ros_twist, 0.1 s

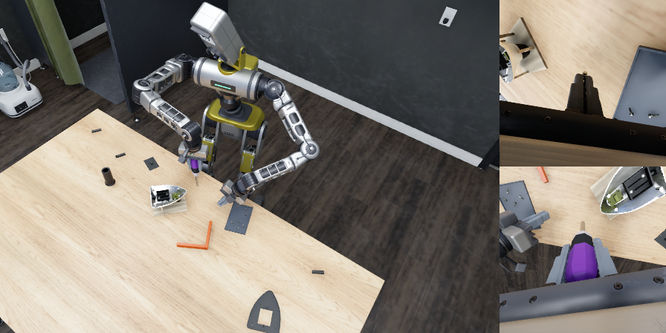R 452 19 1006, -1 1 -100, 18 -98 -1, 32. L 459 135 813, 19 -55 -81, 10 84 -54, 2. Base. Camera 1345 524 2222, -62 -19 -76, -35 94 5

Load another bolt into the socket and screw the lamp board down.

right_twist: {linear: {x: 0.000, y: 0.000, z: 0.000}, angular: {x: 0.00, y: 0.00, z: 0.00}}
right_gripper: {position: 0.021}
left_twist: {linear: {x: -0.007, y: -0.076, z: 0.021}, angular: {x: -0.79, y: 0.65, z: 1.07}}
left_gripper: {position: 0.003}
cmd_vel: {linear: {x: 0.000, y: 0.000}, angular: {z: 0.00}}
